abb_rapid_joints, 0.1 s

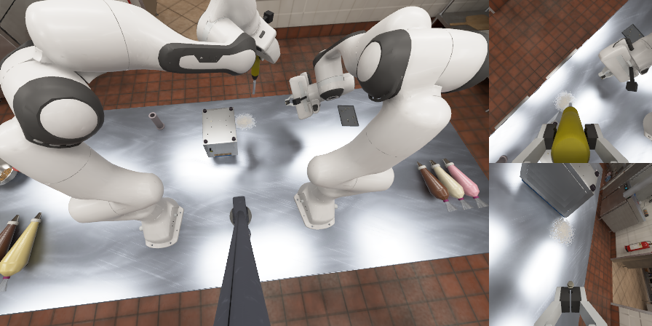R joints -12 6 5 146 77 57 -15, 508 -293 166, 20 80 -56, 73 26 63, 2. L joints -11 11 60 107 -16 41 11, 529 -121 420, 32 -32 -89, -71 -71 0, 32. Camera -102 -6 889, 39 -4 -92, -11 -99 0
T_ROB_R: MoveAbsJ [-11.9,5.8,4.6,145.6,77.2,56.8,-15.3], vmax, fine, tool0;
T_ROB_R: g_MoveTo 1.6;
T_ROB_L: MoveAbsJ [-10.6,11.3,59.7,106.9,-16.0,41.2,10.7], vmax, fine, tool0;
T_ROB_L: g_MoveTo 32.3;

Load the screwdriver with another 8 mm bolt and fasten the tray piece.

T_ROB_R: MoveAbsJ [-10.2,5.6,6.6,146.3,84.7,60.0,-2.6], vmax, fine, tool0;
T_ROB_R: g_MoveTo 0.0;
T_ROB_L: MoveAbsJ [-10.7,11.2,59.7,106.9,-15.8,41.2,10.7], vmax, fine, tool0;
T_ROB_L: g_MoveTo 0.0;
